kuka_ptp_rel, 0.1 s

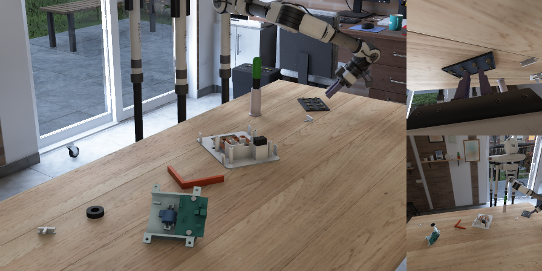R joints 19 89 -115 76 110 -103 21, 681 89 55, -54 -35 -77, 55 -84 -1, 20. Torso joints 675. Base. Camera 1671 -1985 779, -57 73 -37, 79 62 0

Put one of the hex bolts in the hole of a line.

PTP_REL {A1 0.13, A2 -0.04, A3 -0.19, A4 0.64, A5 -0.56, A6 0.14, A7 -0.45}
